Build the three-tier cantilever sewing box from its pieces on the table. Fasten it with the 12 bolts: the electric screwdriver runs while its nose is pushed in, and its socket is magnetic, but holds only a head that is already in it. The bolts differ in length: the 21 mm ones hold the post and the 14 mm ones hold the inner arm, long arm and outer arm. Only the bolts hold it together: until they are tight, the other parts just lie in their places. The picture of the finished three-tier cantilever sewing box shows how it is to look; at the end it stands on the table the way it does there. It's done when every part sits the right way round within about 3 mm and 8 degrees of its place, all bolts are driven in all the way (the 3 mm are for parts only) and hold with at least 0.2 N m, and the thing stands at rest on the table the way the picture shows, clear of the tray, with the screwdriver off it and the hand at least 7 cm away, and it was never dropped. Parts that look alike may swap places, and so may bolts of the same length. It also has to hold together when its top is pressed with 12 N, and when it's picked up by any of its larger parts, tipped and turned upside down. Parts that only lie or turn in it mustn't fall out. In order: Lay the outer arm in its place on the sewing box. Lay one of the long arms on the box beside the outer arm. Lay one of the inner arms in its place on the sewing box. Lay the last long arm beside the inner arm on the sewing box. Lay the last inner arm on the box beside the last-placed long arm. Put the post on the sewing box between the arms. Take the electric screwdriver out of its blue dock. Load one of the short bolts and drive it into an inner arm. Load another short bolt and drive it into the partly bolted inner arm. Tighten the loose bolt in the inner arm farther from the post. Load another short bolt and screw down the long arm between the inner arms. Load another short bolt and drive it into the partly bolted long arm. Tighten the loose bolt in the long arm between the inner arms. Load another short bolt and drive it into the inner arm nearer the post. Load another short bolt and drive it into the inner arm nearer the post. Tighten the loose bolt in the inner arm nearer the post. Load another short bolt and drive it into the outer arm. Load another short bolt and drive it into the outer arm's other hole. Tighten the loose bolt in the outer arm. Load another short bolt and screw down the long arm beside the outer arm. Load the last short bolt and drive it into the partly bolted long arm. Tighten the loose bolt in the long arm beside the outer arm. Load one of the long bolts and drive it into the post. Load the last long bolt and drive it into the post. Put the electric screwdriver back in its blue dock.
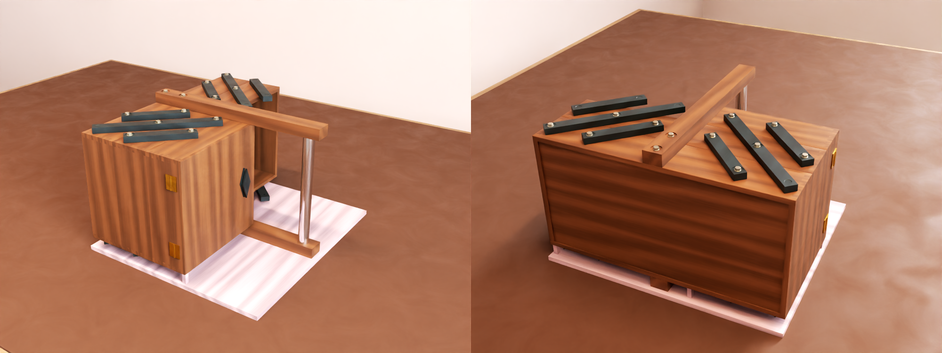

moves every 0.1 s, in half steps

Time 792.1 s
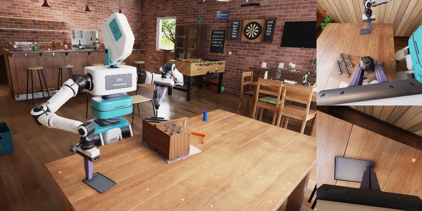C517 R414672483501600504421498561002e349601513 L493600582466582454418498558034e541579678

L500510498
hold
hold
hold
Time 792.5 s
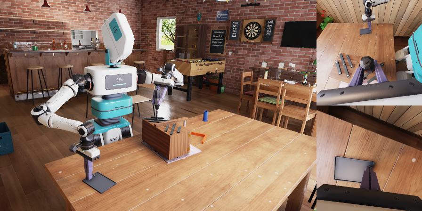C517 R414672483501600504421498561002e349601513 L493600582466582454418498558034e541579678

hold
hold
hold
hold
